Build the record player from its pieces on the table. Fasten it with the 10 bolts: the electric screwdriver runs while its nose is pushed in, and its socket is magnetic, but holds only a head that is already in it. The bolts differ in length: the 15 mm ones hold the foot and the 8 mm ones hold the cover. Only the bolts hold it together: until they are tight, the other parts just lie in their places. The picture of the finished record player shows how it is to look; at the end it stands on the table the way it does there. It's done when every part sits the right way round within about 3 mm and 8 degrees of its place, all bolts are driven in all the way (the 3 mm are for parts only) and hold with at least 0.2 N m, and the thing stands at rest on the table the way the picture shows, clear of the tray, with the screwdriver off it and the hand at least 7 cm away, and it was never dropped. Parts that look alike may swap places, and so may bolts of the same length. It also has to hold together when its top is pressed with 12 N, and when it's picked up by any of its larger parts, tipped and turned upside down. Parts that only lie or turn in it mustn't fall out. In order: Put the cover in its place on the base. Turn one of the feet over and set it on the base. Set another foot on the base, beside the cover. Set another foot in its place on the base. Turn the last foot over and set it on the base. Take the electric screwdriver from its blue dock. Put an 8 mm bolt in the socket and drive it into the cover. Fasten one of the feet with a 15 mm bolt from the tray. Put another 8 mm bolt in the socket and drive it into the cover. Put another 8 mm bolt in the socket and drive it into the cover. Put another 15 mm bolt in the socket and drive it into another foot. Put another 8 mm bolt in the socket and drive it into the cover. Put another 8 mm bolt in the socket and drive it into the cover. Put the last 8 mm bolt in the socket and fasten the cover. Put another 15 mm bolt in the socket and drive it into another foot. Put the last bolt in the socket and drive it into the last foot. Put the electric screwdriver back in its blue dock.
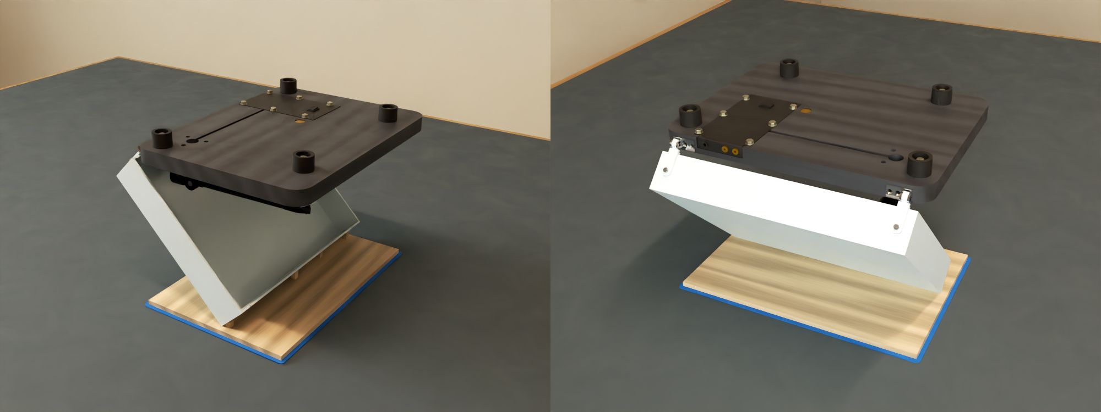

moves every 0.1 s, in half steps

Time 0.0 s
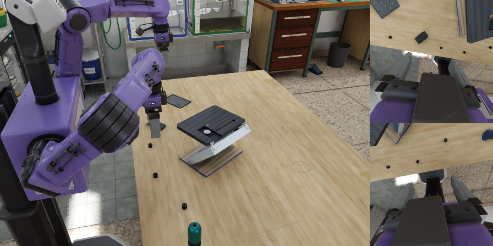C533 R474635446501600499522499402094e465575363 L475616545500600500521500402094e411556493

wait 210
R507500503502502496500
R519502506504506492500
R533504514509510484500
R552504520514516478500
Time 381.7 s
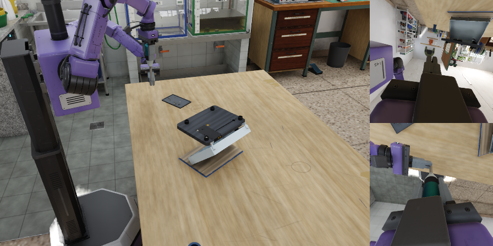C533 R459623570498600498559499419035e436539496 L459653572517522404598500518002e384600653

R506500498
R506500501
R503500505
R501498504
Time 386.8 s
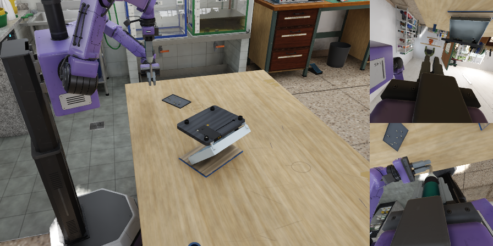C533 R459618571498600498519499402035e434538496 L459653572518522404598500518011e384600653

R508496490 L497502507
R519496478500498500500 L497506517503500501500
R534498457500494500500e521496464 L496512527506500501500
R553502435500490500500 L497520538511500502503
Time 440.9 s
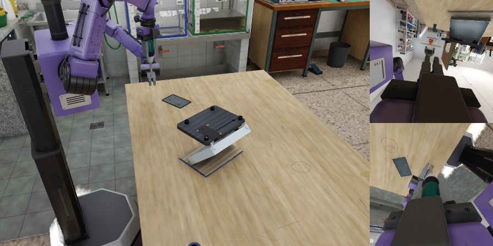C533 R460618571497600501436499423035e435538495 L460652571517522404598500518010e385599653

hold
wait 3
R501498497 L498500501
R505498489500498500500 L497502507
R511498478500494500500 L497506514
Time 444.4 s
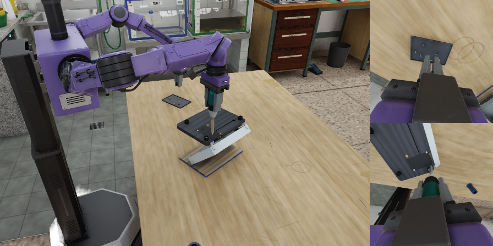C533 R524632471498600498559499419035e457575424 L489684627500600499575499434010e418587625

hold
hold
hold
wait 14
R498500501
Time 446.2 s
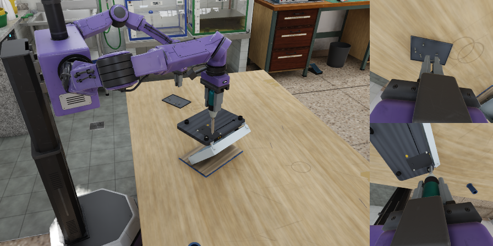C533 R524632471498600498559499419035e457575424 L489684627500600499575499434010e418587625

R499506503
R497510502
R498512501
R498512501
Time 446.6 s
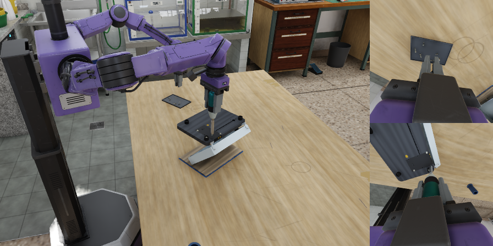C533 R524633471498600498559499419035e457575423 L489684627500600499575499434010e418587625

R498512501
R498512501
R498512501
R497512499
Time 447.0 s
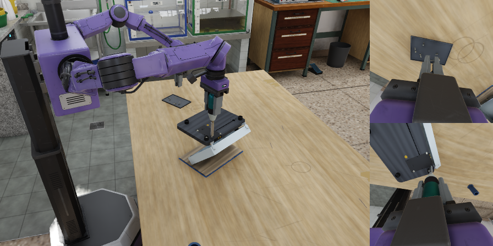C533 R524636472498600498559499419035e457576423 L489684627500600499575499434010e418587625

R497510499
R497510499
R498508501
R498508501
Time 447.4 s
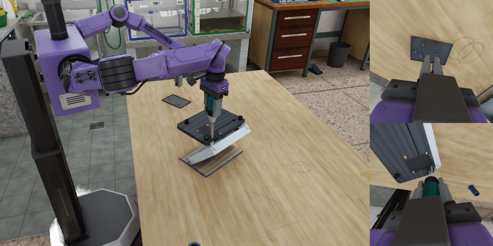C533 R524638471498600498559499419035e458577423 L489684627500600499575499434010e418587625

R498506501
R498504501
R498504501
R500504500
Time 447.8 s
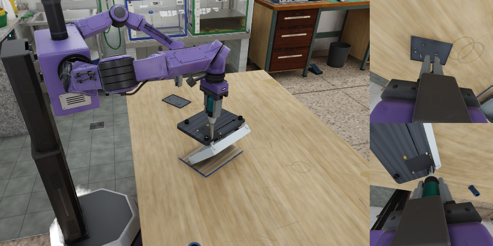C533 R524638472499600498559499419035e458577423 L489684627500600499575499434010e418587625

R500508500
R500498500
hold
hold
hold
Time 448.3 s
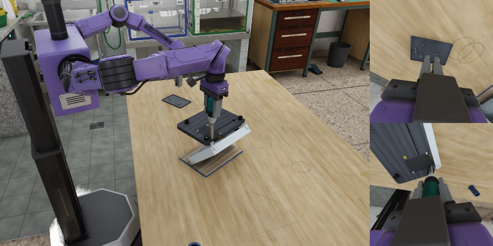C533 R524638471498600498559499419035e458577423 L489684627500600499575499434010e418587625

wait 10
R498502501
R498506501
R498508501
R498510501
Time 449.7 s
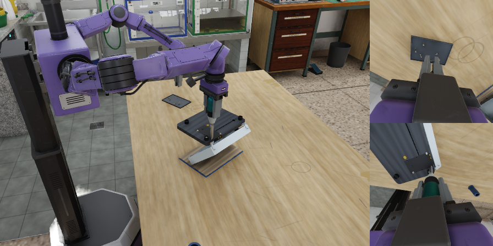C533 R524639472499600498559499419035e458577423 L489684627500600499575499434010e418587625

hold
hold
R500508500
hold
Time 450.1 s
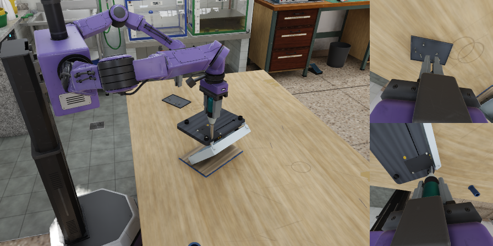C533 R524639472499600497559498419035e458577423 L489684627500600499575499434010e418587625

R500508500
R500510500
hold
hold
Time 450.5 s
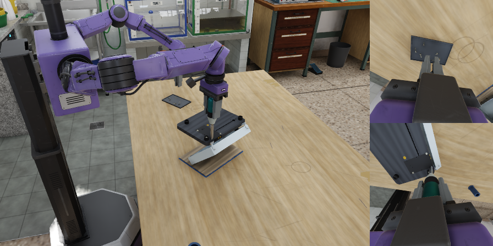C533 R524639472499600497559498419035e458577423 L489684627500600499575499434010e418587625

hold
hold
hold
hold
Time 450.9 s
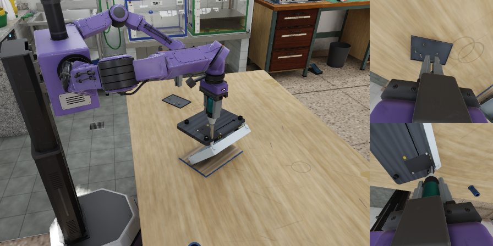C533 R524639472499600497559498419035e458577423 L489684627500600499575499434010e418587625

R499510498
hold
hold
hold
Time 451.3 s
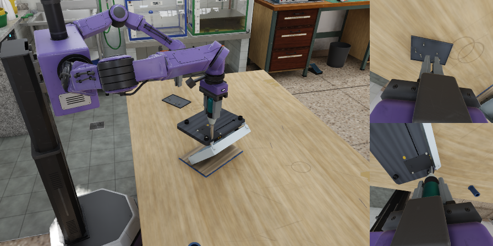C533 R524639471500600498559498419035e458577423 L489684627500600499575499434010e418587625

hold
R498508501
R498510501
hold
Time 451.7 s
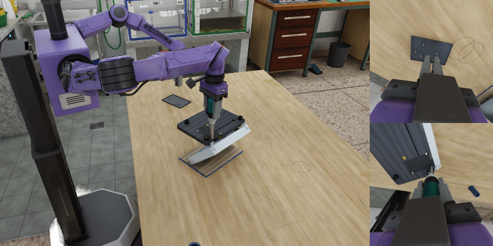C533 R524640471500600497559498419035e458577423 L489684627500600499575499434010e418587625

hold
hold
hold
hold
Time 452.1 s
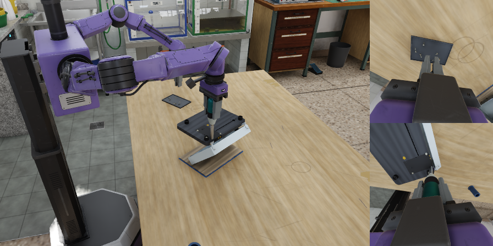C533 R524640471500600497559498419035e458577423 L489684627500600499575499434010e418587625

hold
R498510501
hold
hold
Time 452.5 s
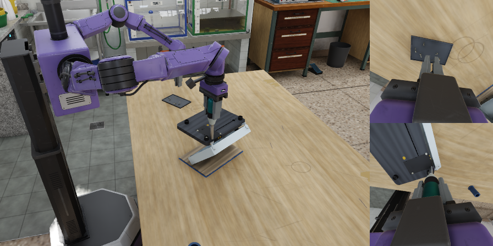C533 R524640471500600497559498419035e458577423 L489684627500600499575499434010e418587625

hold
hold
hold
R497510499
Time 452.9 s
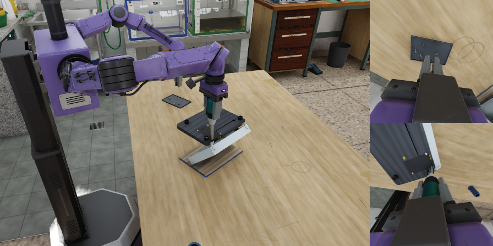C533 R524640472500600497559498419035e458577423 L489684627500600499575499434010e418587625

hold
hold
hold
hold
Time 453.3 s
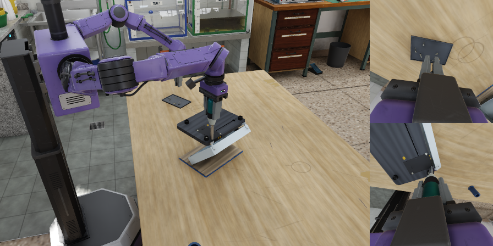C533 R524640471500600497559498419035e458577423 L489684627500600499575499434010e418587625

R498508501
hold
hold
hold
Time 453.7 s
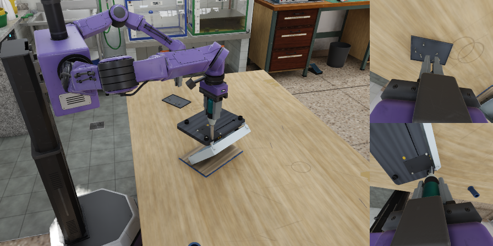C533 R524640472500600497559498420035e458577423 L489684627500600499575499434010e418587625

Re467270714
hold
hold
R508504480507512500490
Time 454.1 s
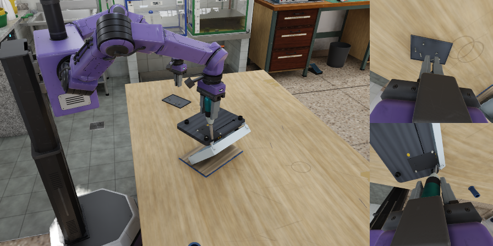C533 R521642475497600496562499421043e456557439 L489684627500600499575499434010e419587625

R518504473504512495490
R512510482506506501460
hold
hold
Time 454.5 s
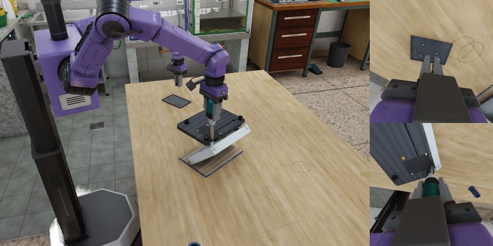C533 R524642471499600498559499419035e453548450 L489684627500600499575499434010e418587625

hold
hold
hold
hold
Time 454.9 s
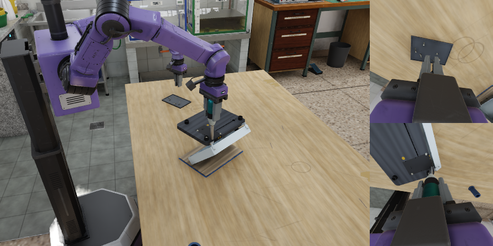C533 R524642471499600497559498419035e454548450 L489684627500600499575499434010e418587625

hold
hold
hold
hold
R497512499
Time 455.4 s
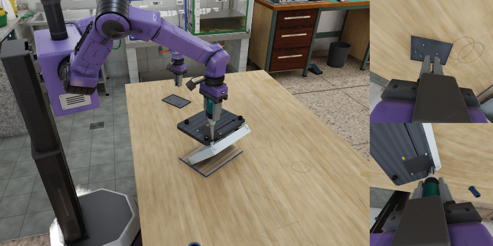C533 R524642471499600497559498419035e454548450 L489684627500600499575499434010e418587625

hold
R497510499
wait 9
Re502476571
hold
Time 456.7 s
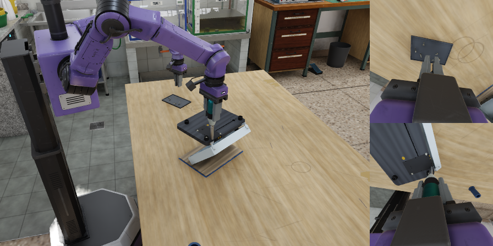C533 R524642471499600498559499419035e453548451 L489684627500600499575499434010e418587625

hold
hold
hold
hold
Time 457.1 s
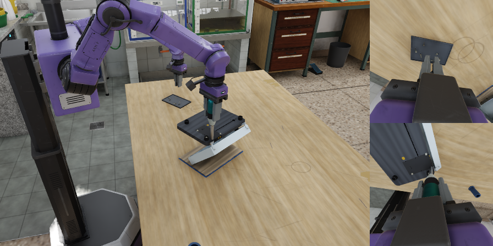C533 R524642471499600497559498419035e453545459 L489684627500600499575499434010e418587625

hold
hold
hold
hold
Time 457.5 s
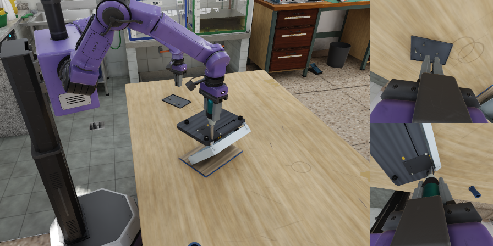C533 R524642471499600498559498419035e453545459 L489684627500600499575499434010e418587625

hold
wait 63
R498504501
R498494501
R497478499
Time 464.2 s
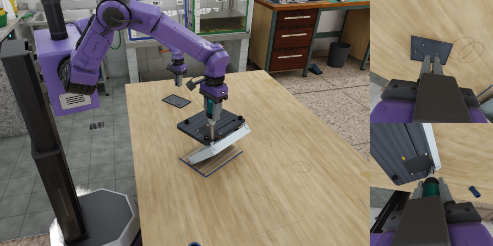C533 R524641471499600498559499419035e453545459 L489684627500600499575499434010e418587625

R499466498
R497454499
R497446499
R497454499
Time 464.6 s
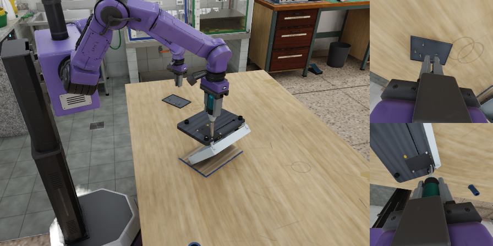C533 R524636471498600498559500419035e451544458 L489684627500600499575500434010e418587625

R500468500
R502482499
hold
hold
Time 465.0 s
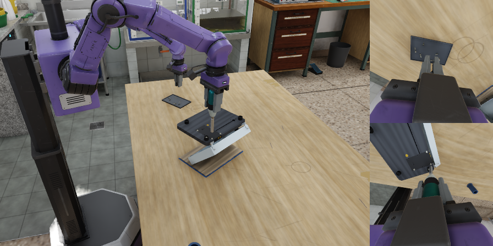C533 R524632471498600498559500419035e450543458 L489684627500600499575500434010e418587625

hold
hold
R498498501
hold
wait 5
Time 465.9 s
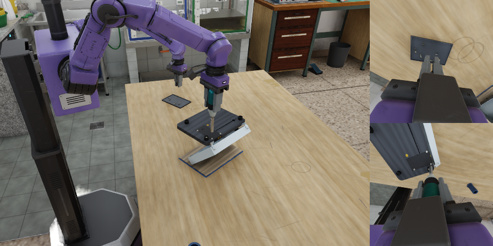C533 R524632471498600498559500419035e450543458 L489684627500600499575499434010e418587625

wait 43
L498502497501506497500
L498506494502514492500
L497514485502526484500
L495522479503540476500
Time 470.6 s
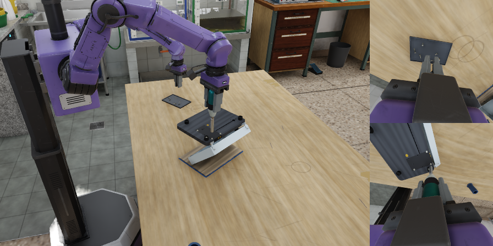C533 R524632471498600498559500419035e450543458 L489685627503600500571498430010e418586626

L495530472506552467500
L495536467510562462500
L494540463514568457500
L496540462518570456500e493482500
